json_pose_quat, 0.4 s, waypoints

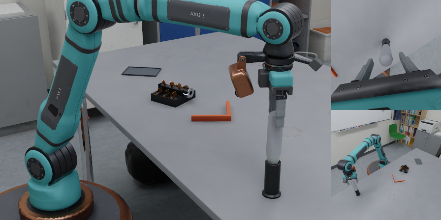R 8 -798 222, 1 0 -100, -87 -50 -1, 72. Base. Camera -1161 -1178 764, 79 47 -40, 49 -87 -3
{"arm": {"position": [0.008, -0.798, 0.222], "rotation": [0.002, -0.865, 0.502, -0.003], "gripper": 0.072}, "base": [0.000, 0.000, 0.000]}

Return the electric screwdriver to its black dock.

{"arm": {"position": [0.007, -0.799, 0.272]}}
